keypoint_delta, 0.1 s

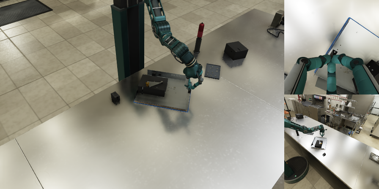R 270 837 928, 5 100 -2, -97 5 24, 1, tips 0 -10 151, 7 4 150, -7 4 150. Base. Camera 932, 0 69 72, 100 0 0

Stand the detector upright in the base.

R496517501496500502504500500t500508495i495499498m505499498 B500500500
